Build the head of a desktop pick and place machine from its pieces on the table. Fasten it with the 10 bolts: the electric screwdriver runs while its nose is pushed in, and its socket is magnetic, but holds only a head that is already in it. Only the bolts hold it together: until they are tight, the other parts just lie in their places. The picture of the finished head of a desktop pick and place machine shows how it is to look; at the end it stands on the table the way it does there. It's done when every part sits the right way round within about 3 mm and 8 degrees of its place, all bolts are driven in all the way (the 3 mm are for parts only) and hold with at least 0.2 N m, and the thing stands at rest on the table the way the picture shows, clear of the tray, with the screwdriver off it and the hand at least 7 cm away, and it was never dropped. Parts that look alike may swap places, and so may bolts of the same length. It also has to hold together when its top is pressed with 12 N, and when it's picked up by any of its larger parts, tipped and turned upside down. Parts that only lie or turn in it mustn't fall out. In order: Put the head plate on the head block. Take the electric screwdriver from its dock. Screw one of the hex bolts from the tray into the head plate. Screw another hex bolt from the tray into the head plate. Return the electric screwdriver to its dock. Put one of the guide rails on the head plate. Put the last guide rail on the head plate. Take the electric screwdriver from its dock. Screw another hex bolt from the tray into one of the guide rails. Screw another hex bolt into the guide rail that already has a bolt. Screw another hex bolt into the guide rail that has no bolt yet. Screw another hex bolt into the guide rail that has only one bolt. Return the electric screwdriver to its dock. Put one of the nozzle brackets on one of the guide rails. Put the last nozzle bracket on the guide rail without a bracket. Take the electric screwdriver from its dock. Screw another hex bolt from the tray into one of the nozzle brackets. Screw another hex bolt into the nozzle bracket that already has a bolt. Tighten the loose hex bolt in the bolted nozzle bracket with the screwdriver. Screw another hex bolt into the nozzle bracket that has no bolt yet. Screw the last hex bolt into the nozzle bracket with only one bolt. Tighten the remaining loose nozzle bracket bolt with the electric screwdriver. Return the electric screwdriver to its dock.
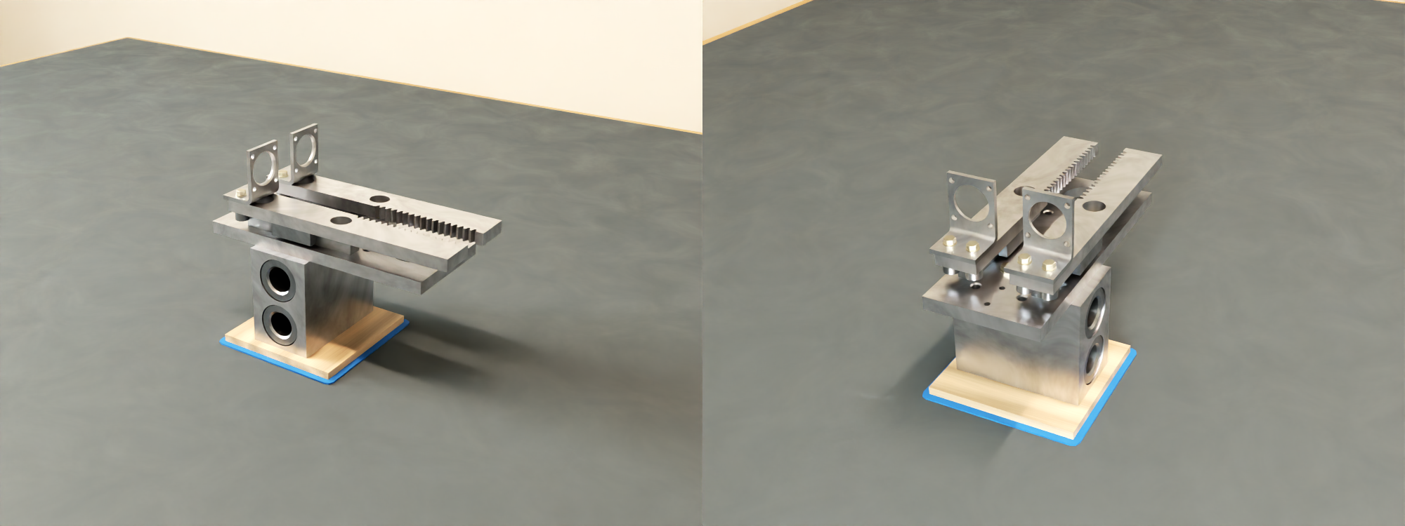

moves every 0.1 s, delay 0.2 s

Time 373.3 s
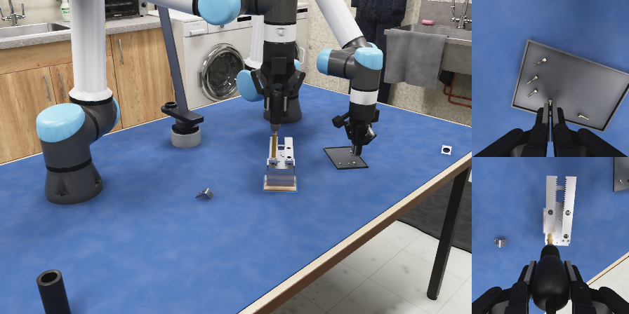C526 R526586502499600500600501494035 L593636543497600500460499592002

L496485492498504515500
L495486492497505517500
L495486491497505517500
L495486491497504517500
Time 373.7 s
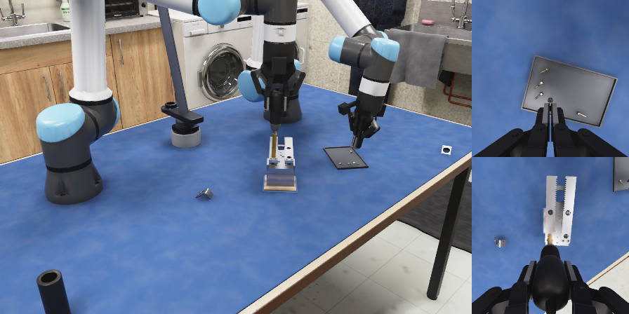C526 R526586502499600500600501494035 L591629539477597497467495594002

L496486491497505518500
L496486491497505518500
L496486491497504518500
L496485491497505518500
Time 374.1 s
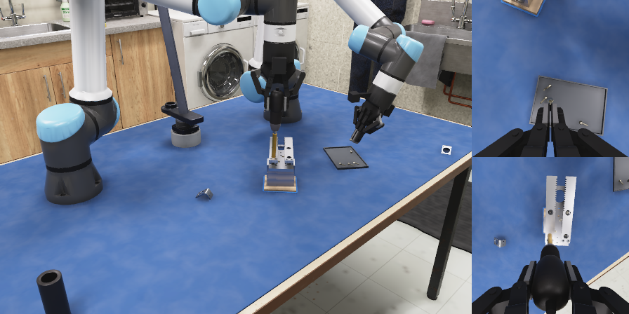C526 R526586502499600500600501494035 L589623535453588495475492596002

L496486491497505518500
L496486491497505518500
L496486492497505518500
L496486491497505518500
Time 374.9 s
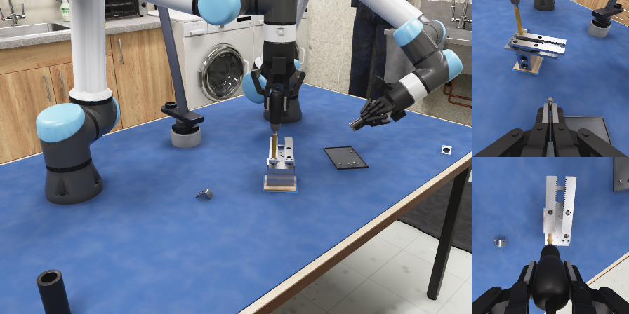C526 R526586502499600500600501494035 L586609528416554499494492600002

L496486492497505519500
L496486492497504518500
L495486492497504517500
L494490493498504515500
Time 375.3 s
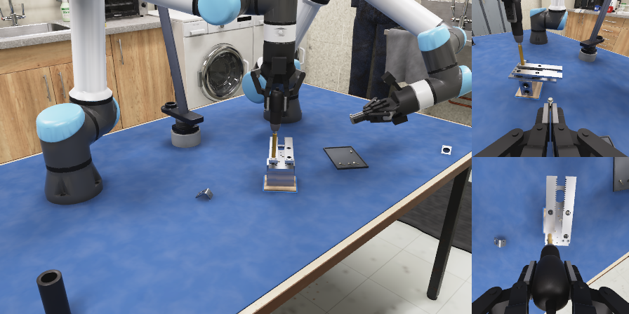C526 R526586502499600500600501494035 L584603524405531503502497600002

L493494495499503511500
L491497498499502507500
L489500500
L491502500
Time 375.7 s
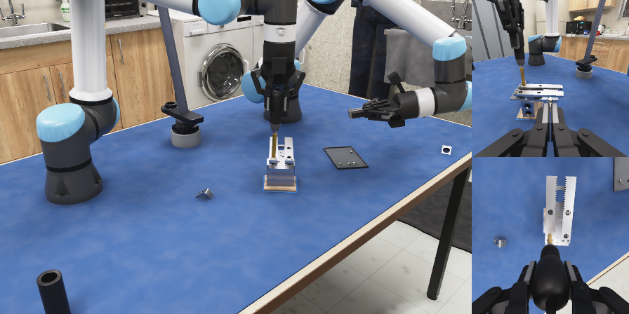C526 R526586502499600500600501494035 L581599522401516506507500600002

L495501500
L498500500
hold
hold
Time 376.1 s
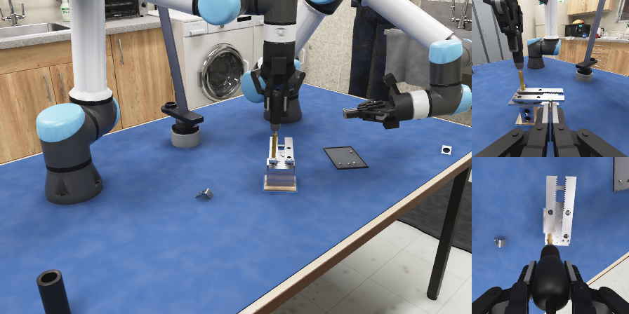C526 R526586502499600500600501494035 L578599522401515507507500600002

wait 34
R500503500
R500501500
R500497500
R500491500
R500485500
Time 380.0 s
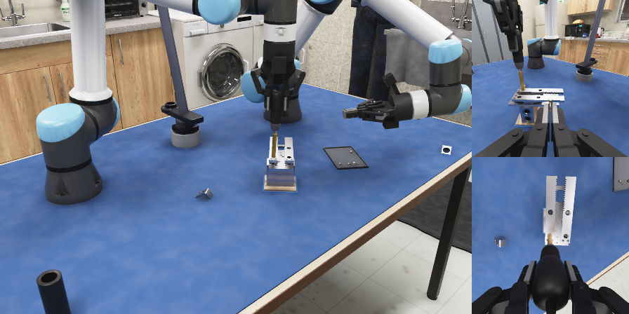C526 R526585502499600500600501494035 L578599522401515507507500600002

R500477500
R504477502
R509478504
R517479507
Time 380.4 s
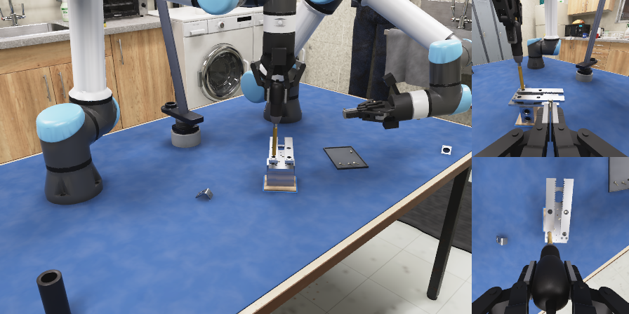C526 R527578502500600500600500494035 L578599522401515507507500600002

R525479510
R531480513
R533481513
R534480514
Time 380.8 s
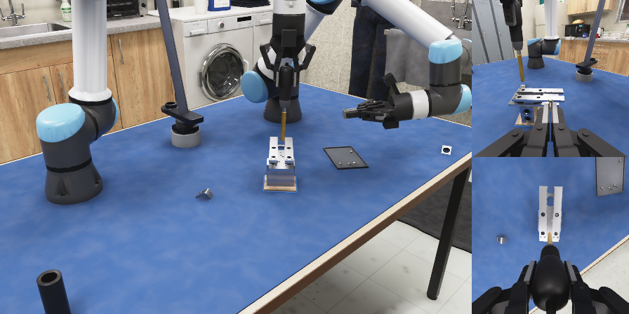C526 R535569506499600499600501494035 L578599522401515507507500600002

R534480514501500499500
R535480514
R535481514
R535481514
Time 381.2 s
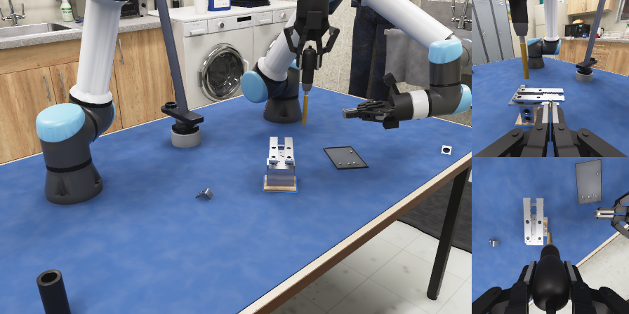C526 R550560512500600500600500494035 L578599522401515507507500600002

R533481514
R533481513
R531484512500500499500
R524490510
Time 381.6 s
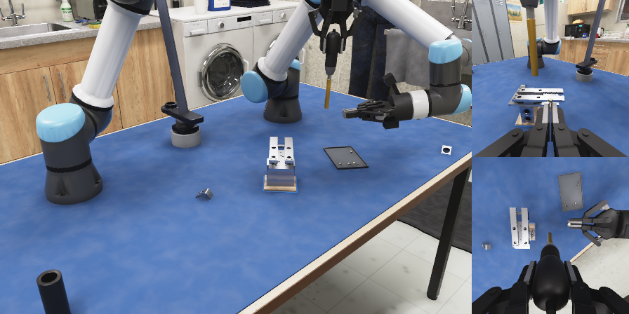C526 R565552518500600500600500494035 L578599522401515507507500600002

R516495507
R509501503
R504505501
R501505500
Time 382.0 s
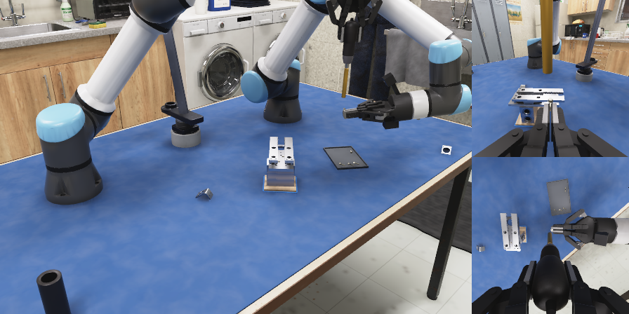C526 R575548522501600500600499494035 L578599522401515507507500600002

R500503500
hold
hold
hold
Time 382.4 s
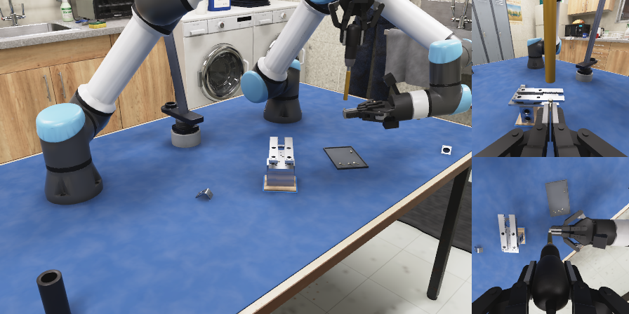C526 R575550522500600500600500494035 L578599522401515507507500600002

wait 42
R499499500
hold
R499501500
R500505500
R500506500
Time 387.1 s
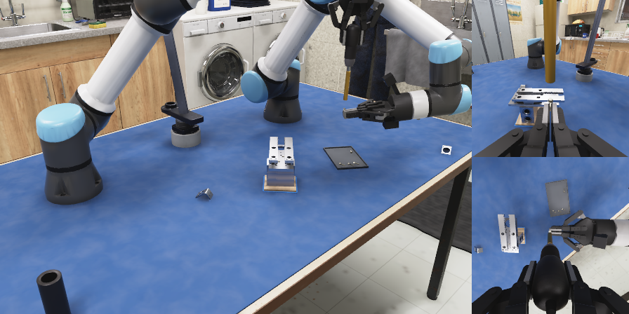C526 R575550522501600500600499494035 L578599522401515507507500600002

R500507500
R500507500
R500508500
R500507500
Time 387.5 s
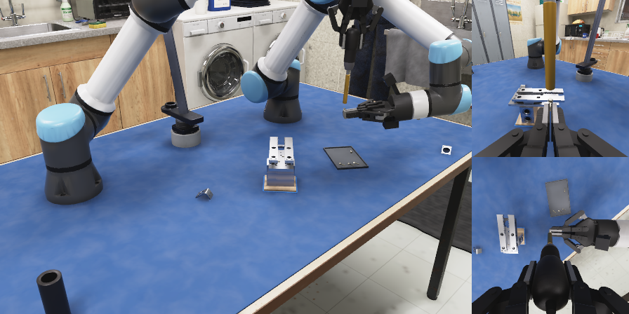C526 R575553522500600500600499494035 L578599522401515507507500600002

R500505500
R500504500
R500505500
R500506500
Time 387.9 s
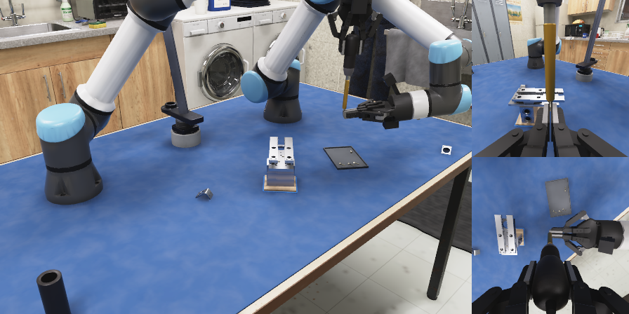C526 R575556522501600500600499494035 L578600522401515507507500600002

R500507500
R500506500
hold
hold
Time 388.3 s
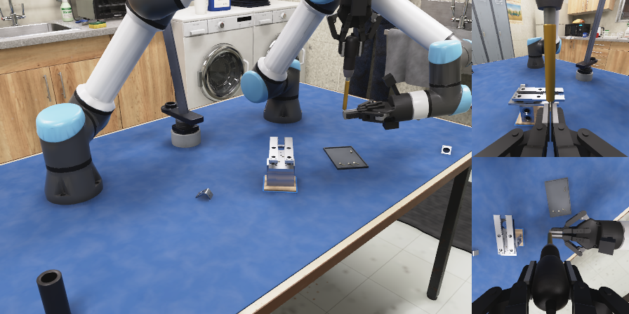C526 R575557522501600500600499494035 L578600522401515507507500600002

R500502500
R500501500
hold
L500499500500500501500
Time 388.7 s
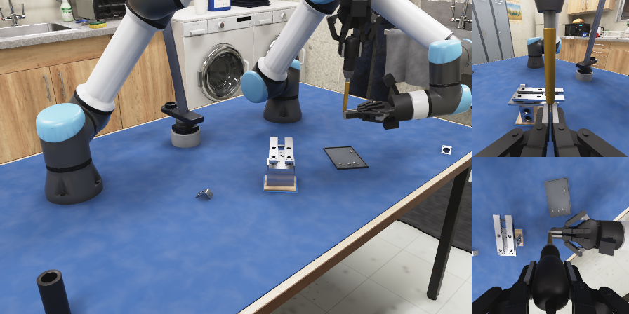C526 R575557522501600500600499494035 L578600522401515507507500600002

hold
hold
hold
hold
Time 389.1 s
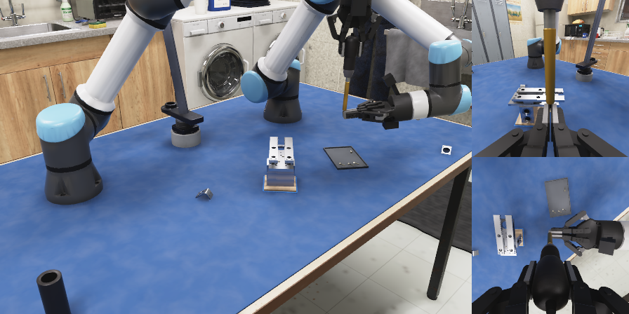C526 R575557522501600500600499494035 L578600522401515507507500600002

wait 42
L501499500500500500506
hold
hold
hold
hold
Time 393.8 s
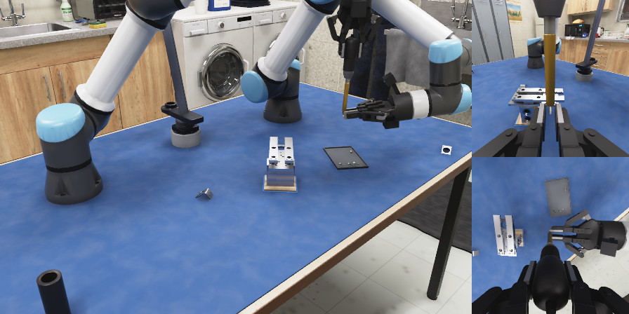C526 R575558522501600500600499494035 L578599522401515507507500600012

R498498500
R496497500
R493496500 L501500500
R488497500 L504500500
R479501499 L510499500
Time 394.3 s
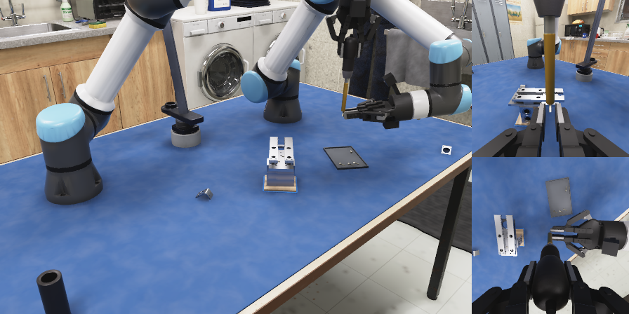C526 R574558522501600500600499494035 L578599522401515507507500600012

R472506497 L516498500500499500532
R465509496 L522499501501498498500
R461511495 L525502503503497496500
R460512495 L526504506505495493500
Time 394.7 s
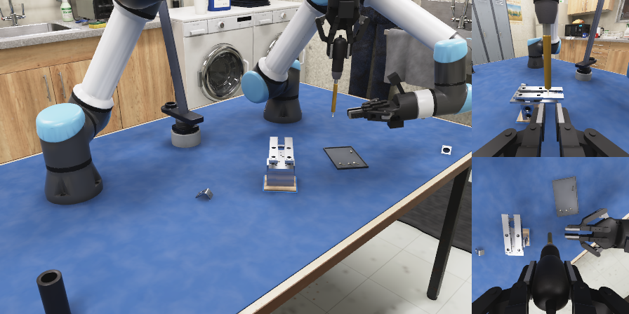C526 R564559521501600500600499494035 L584599522401515506506500600039

R460513495 L527507509506493490500
R459513495 L527508511506492487500
R460512495 L527510511506491487500
R462512495 L527509511507491487500
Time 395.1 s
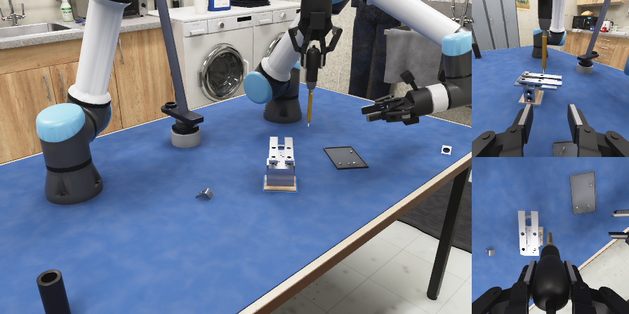C526 R546565519501600500600499494035 L595601525404527499497492600044

R467512495 L527509512507491487500
R474513497 L527509512507491486500
R482513498 L528509512507491486500
R492512499 L528509511507491486500
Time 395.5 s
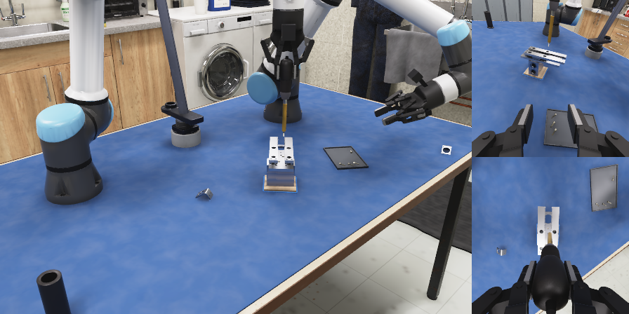C526 R531572517501600500600499494035 L608605531411545490481484597044

R498509500 L528510512507491486500
R500507500 L527509512507491487500
R500504500 L527509512507492487500
L528509512507492486500
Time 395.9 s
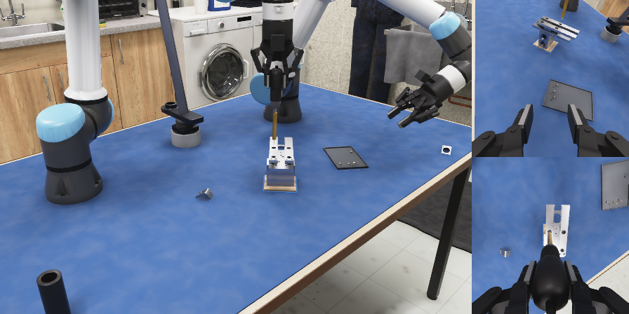C526 R527577516501600500600499494035 L620610536424562484464479591044

L527510512507491486500
L528509512507491486500
L528509512507491487500
L528509512507491486500
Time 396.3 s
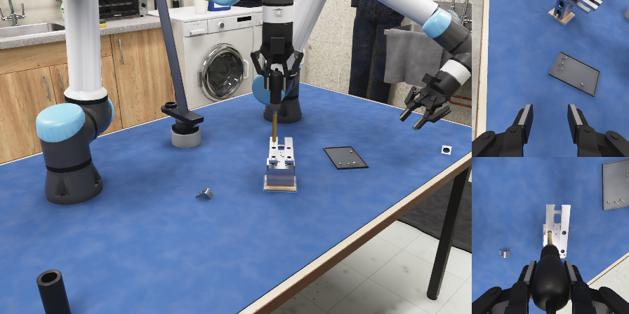C526 R527578516501600500600499494035 L632614541439578482448478583044

L528509512507491486500
L528509512507491486500
L527509512507492487500
L528509512508492486500
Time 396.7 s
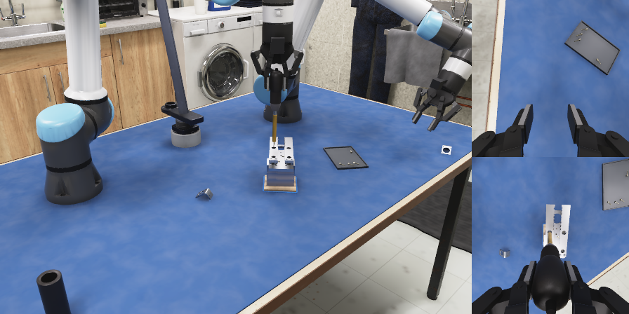C526 R527578516501600500600499494035 L645618546457589484434482573044

L528509512508491487500
L528509512507491486500
L528509512507492486500
L527509512507492487500
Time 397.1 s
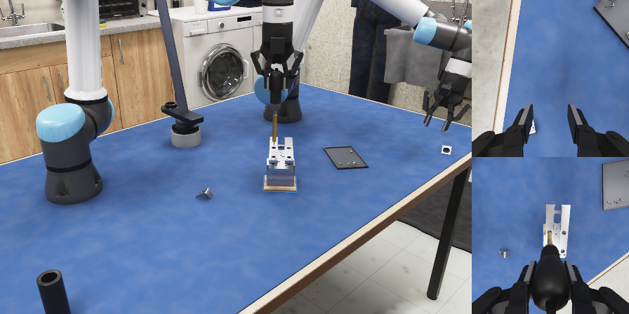C526 R527578516501600500600499494035 L657622552477597490422488561044

L524510511506492489500
L518511508505494491500
L512511505504496493500
L506511502
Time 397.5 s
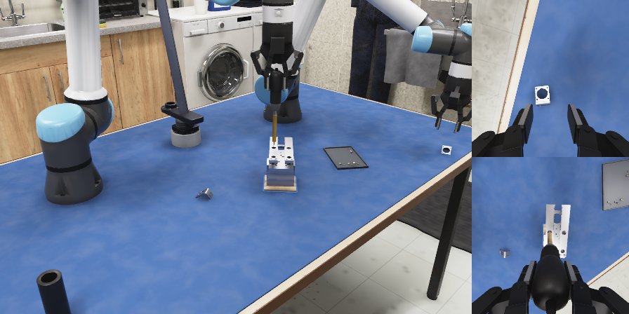C526 R527578516501600500600499494035 L669626557495600497414497550044

L502510501501500498500
L500508500
L500504500
hold
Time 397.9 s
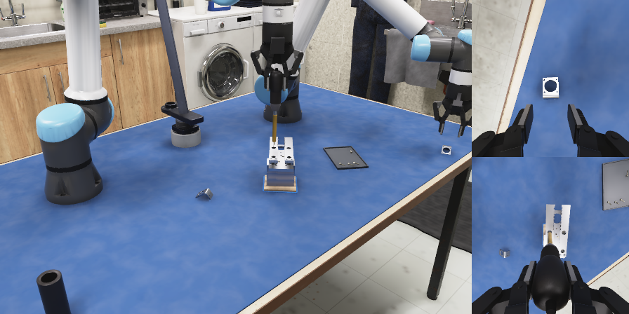C526 R527578516501600500600499494035 L671630558500600500412500548044

L500500500
hold
hold
hold
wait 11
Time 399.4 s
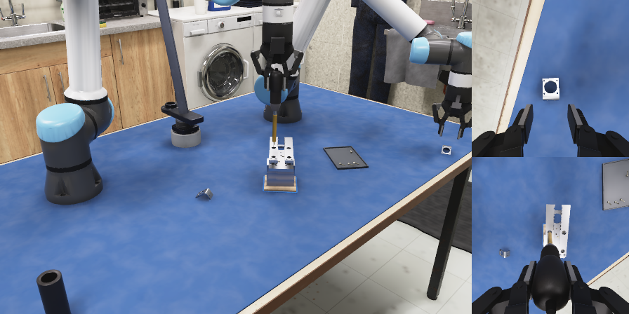C526 R527578516501600500600499494035 L671631558500600500412500548044

hold
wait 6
R499499500
R498500500500500499500
R499502500
